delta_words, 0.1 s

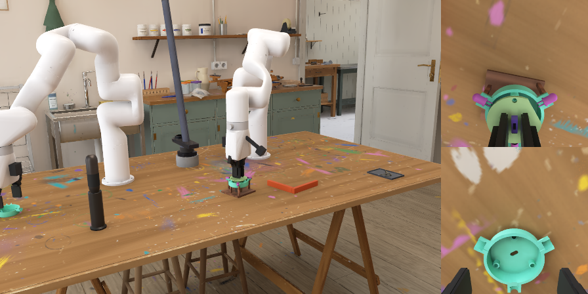R -698 463 1276, 1 100 0, 15 0 99, 86. L 51 432 1420, 0 100 0, -57 0 -82, 13. Camera 516, -1 24 97, 100 3 0

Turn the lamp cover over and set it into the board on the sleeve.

R right 1 down 6 tipaway 0 L right 0
